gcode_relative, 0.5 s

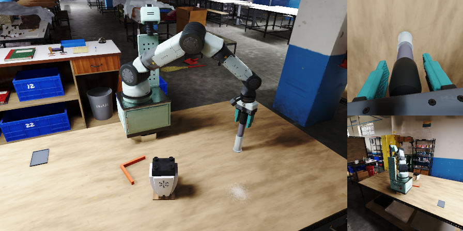R 339 418 179, 0 0 -100, -97 -26 0, 60. Camera 1102 -277 797, -79 33 -52, 38 93 1

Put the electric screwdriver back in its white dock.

G91 G1 X0.0 Y0.1 Z11.1 A0.0 B0.0 C0.0 S66.4
